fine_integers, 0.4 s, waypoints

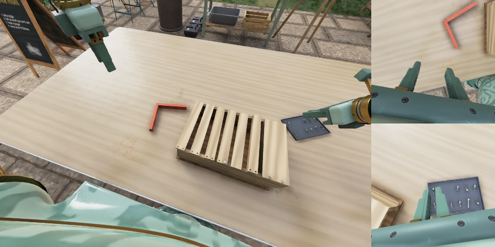R 589 -294 93, 46 29 -84, 57 -82 3, 11. L 451 330 246, -1 0 -100, -50 -86 1, 49. Base. Head 18 57. Camera 197 21 457, 52 17 -84, 31 -95 0
58863,-29355,9344,-27436,-8825,-8313,1109,45139,33029,24561,30276,-8163,-75,4891,0,0,0,3133,9931

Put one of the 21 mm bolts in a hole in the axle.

60269,-39169,4564,-24349,-7534,-13086,1053,45151,33052,24538,30285,-8165,-84,4891,1,25,1,3127,9931
